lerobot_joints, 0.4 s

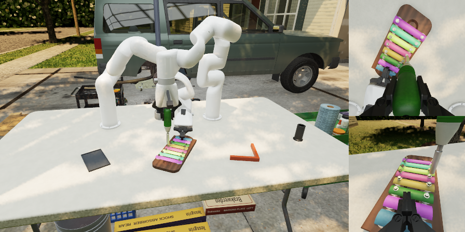R joints 82 37 -2 119 -75 74 155, 342 67 805, 90 -27 -33, -29 -96 0, 0. L joints -14 13 64 115 -15 60 56, 407 -20 958, 2 1 -100, 0 -100 -1, 35. Camera 1308 -144 1360, -90 16 -41, 17 99 0
{"right_j1.pos": 82.2, "right_j2.pos": 36.8, "right_j3.pos": -1.8, "right_j4.pos": 118.6, "right_j5.pos": -74.7, "right_j6.pos": 74.2, "right_j7.pos": 154.7, "right_grip.pos": 0, "left_j1.pos": -14.1, "left_j2.pos": 12.6, "left_j3.pos": 63.5, "left_j4.pos": 114.6, "left_j5.pos": -14.5, "left_j6.pos": 60.3, "left_j7.pos": 56.1, "left_grip.pos": 40}

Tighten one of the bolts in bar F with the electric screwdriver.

{"right_j1.pos": 81.9, "right_j2.pos": 37.1, "right_j3.pos": -1.8, "right_j4.pos": 118.7, "right_j5.pos": -74.7, "right_j6.pos": 73.5, "right_j7.pos": 154.7, "right_grip.pos": 0, "left_j1.pos": -14.3, "left_j2.pos": 12.4, "left_j3.pos": 63.5, "left_j4.pos": 114.6, "left_j5.pos": -14.4, "left_j6.pos": 60.4, "left_j7.pos": 55.8, "left_grip.pos": 0}
